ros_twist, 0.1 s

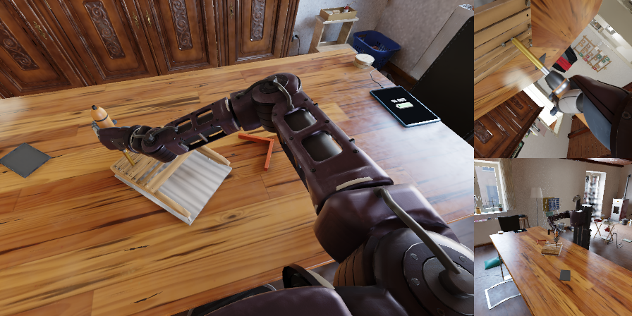R 620 103 190, 99 6 -10, -8 98 -19, 0, tips 15 59 94, 17 62 105, 3 35 101, -10 50 101, -23 70 92. Base. Head -24 53. Camera 120 -31 582, 55 -24 -80, -41 -91 0

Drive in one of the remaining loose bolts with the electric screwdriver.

twist: {linear: {x: 0.001, y: -0.002, z: -0.012}, angular: {x: 0.00, y: 0.00, z: 0.00}}
gripper: {position: 0.000}
thumb: {thumb_x: 0.000, thumb_y: 0.000, thumb_z: 0.000}
index: {index_x: 0.000, index_y: 0.000, index_z: 0.000}
middle: {middle_x: 0.000, middle_y: 0.000, middle_z: 0.000}
ring: {ring_x: 0.000, ring_y: 0.000, ring_z: 0.000}
little: {little_x: 0.000, little_y: 0.000, little_z: 0.000}
cmd_vel: {linear: {x: 0.000, y: 0.000}, angular: {z: 0.00}}
head: {pan: 0.00, tilt: 0.00}
